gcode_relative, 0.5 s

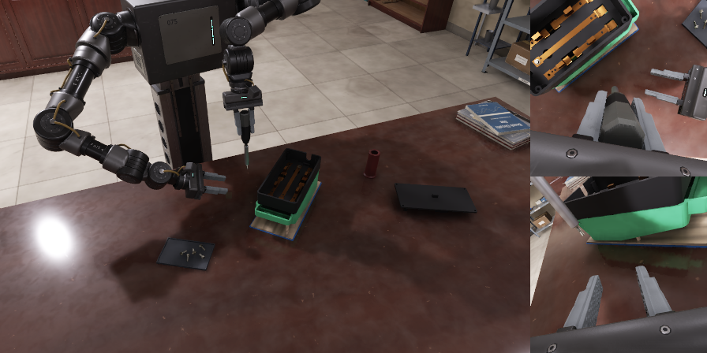R 525 -103 75, 24 89 -39, 92 -34 -21, 42. L 519 -8 251, 27 -7 -96, -25 -97 0, 29. Base. Camera 1432 -485 922, -66 39 -64, 51 86 0

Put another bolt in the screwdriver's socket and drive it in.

T1 G91 G1 X43.2 Y-53.0 Z-6.6 A-19.8 B22.1 C-18.9 S41.6
T2 G91 G1 X17.6 Y60.8 Z29.2 A0.2 B-0.5 C0.0 S0.0
